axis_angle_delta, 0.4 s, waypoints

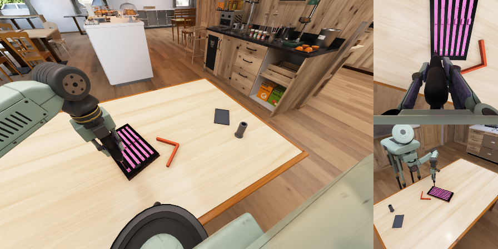R 568 88 184, 1 0 -100, 36 -93 0, 31. Base. Head -26 45. Camera 229 -36 551, 63 -31 -71, -44 -90 0

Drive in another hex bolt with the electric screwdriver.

position: 0.5 0.5 0.0; gripper: 0.1
